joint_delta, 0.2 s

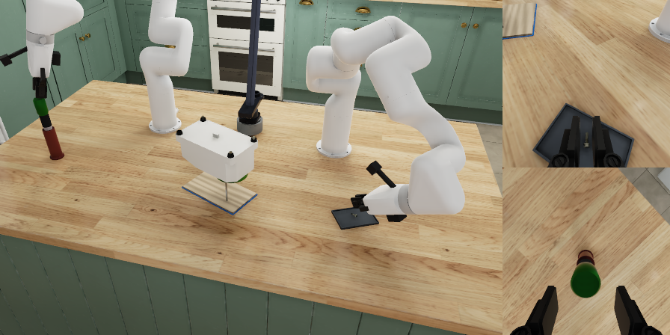R joints 1 -36 -37 142 -30 55 25, 348 -599 259, 19 -20 -96, -70 -71 0, 58. L joints -4 42 -31 100 34 102 -175, 421 436 69, -47 -69 -56, -83 56 -1, 12. Camera 1362 370 815, -79 -21 -58, -26 97 0

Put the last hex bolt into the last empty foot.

R500500500500500500500500 L470532529476498495500500
